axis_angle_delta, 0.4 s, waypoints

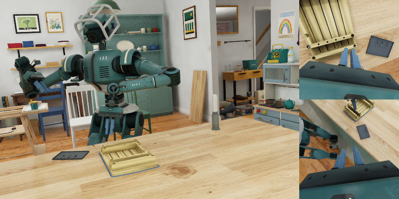R 375 -173 303, 0 64 -77, 97 17 15, 24. L 426 249 102, 31 -4 -95, 27 -95 13, 10. Base. Camera 1469 937 447, -90 -40 -16, -39 92 -8

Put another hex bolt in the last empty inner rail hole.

right position: 0.0 0.0 0.0
left position: 2.4 -7.0 -1.7; rotation: 0.34 -0.94 -0.10 25.0
base: 0.0 0.0 0.0
